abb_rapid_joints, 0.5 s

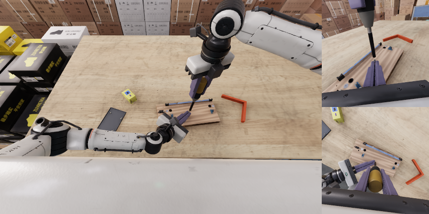R joints 80 35 -78 105 83 -98 45, 444 -136 210, 1 0 -100, 39 -92 0, 34. L joints 41 18 -98 97 -28 -46 -96, 433 -126 47, 67 -60 -43, -67 -75 0, 2. Torso joints 409. Base. Camera 138 1 602, 52 1 -86, 1 -100 0
T_ROB_R: MoveAbsJ [79.7,35.3,-78.0,104.6,82.8,-97.6,44.9], vmax, fine, tool0;
T_ROB_R: g_MoveTo 33.8;
T_ROB_L: MoveAbsJ [40.7,17.9,-98.0,97.5,-27.8,-46.2,-96.3], vmax, fine, tool0;
T_ROB_L: g_MoveTo 1.9;
Set_torso [408.5];
Set_base [0.0,0.0,0.0];

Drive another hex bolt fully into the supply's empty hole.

T_ROB_R: MoveAbsJ [78.7,35.2,-78.5,104.5,81.7,-96.7,44.8], vmax, fine, tool0;
T_ROB_R: g_MoveTo 24.3;
T_ROB_L: g_MoveTo 3.1;
Set_base [0.0,-0.1,0.0];
